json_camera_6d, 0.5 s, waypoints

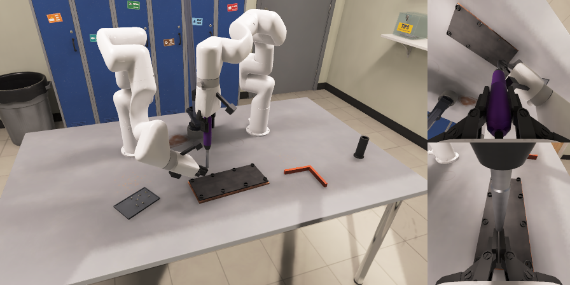R -50 110 1172, 71 30 63, 46 48 -75, 2. L -22 -69 1071, -2 84 54, -52 45 -73, 30. Camera 816, 2 -84 -54
{"right": {"position": [-0.050, 0.110, 1.172], "rotation": [0.533, -0.821, -0.207, 0.455, 0.484, -0.748], "gripper": 0.002}, "left": {"position": [-0.022, -0.069, 1.071], "rotation": [0.853, 0.294, -0.430, -0.521, 0.450, -0.725], "gripper": 0.030}}

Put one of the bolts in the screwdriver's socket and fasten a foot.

{"right": {"position": [-0.049, 0.109, 1.171], "rotation": [0.531, -0.822, -0.207, 0.455, 0.483, -0.748], "gripper": 0.000}, "left": {"position": [-0.022, -0.069, 1.071], "rotation": [0.854, 0.293, -0.431, -0.521, 0.452, -0.724], "gripper": 0.000}}
